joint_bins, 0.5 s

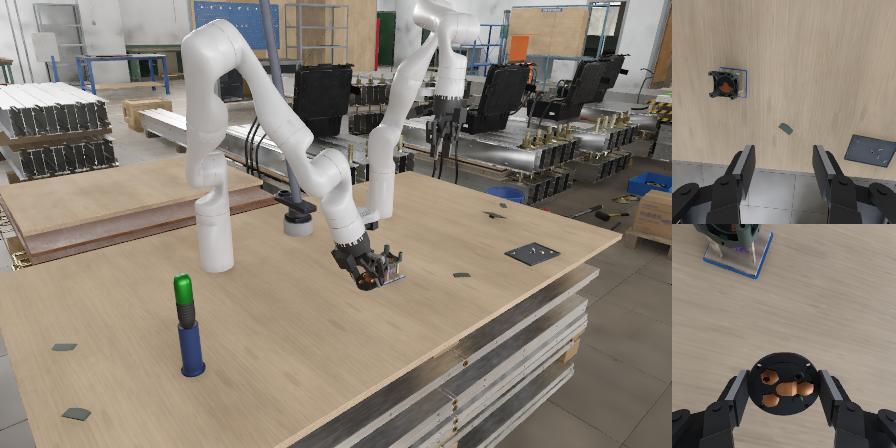R joints -17 42 -33 103 -6 36 102, 508 -160 98, 0 43 -90, 96 25 12, 59. L joints -27 19 -62 89 14 80 140, 421 186 335, 0 -6 -100, -6 100 -6, 52. Camera 1218 -855 645, -71 59 -38, 64 77 1

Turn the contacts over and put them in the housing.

99 147 103 137 75 119 106 147 87 140 126 158 75 72 118 156
